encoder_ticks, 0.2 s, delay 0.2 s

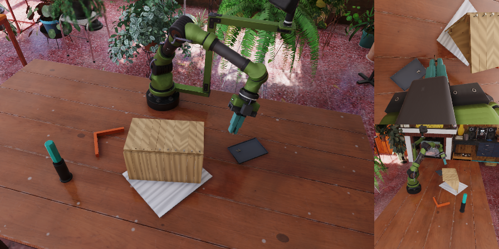R joints -41 33 33 81 -74 93 38, 305 380 189, 40 -20 -89, 23 -92 31, 6. Camera 1028 377 887, -70 -17 -70, -25 97 2
1581,2428,2421,2973,1211,3110,2479,6

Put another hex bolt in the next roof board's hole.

1635,2337,2399,3092,1141,3070,2102,0
